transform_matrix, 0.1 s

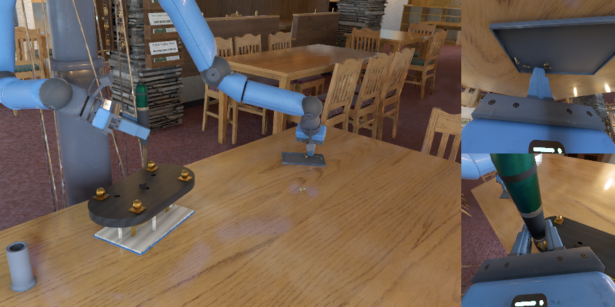R 350 17 213, 38 81 -44, 91 -42 0, 30. L 348 654 21, -29 44 -85, -83 -55 -1, 0. Base. Camera 1291 -403 573, -74 55 -38, 58 81 3
right matrix: 0.184 0.907 0.379 0.350 0.400 -0.421 0.814 0.017 0.898 0.001 -0.440 0.213; gripper: 0.030
left matrix: 0.475 -0.832 -0.286 0.348 -0.707 -0.555 0.438 0.654 -0.523 -0.005 -0.852 0.021; gripper: 0.000
base: 0.000 0.000 0.000

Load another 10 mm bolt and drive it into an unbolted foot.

right matrix: 0.186 0.907 0.378 0.350 0.409 -0.422 0.809 0.017 0.893 0.004 -0.449 0.206; gripper: 0.000
left matrix: 0.474 -0.832 -0.288 0.349 -0.707 -0.555 0.438 0.654 -0.524 -0.004 -0.852 0.020
